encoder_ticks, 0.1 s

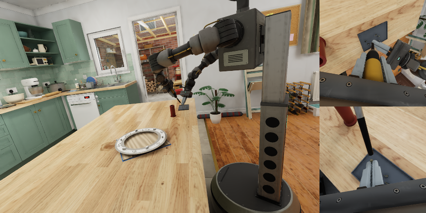R joints 74 25 -116 82 -21 6 -115, 559 -75 48, 11 60 -79, 98 -18 1, 2. L joints 77 16 -90 69 -58 16 -36, 579 15 161, -11 -57 -82, 4 -82 57, 30. Torso joints 795. Base. Camera -186 1061 440, 65 -71 -28, -76 -63 -15
2890,2338,729,2977,1810,2115,742,2,2929,2228,1019,2836,1385,2235,1641,30,795,0,0,2048

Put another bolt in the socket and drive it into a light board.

2890,2338,729,2978,1810,2114,742,0,2925,2226,1019,2837,1388,2231,1641,1,795,0,0,2048
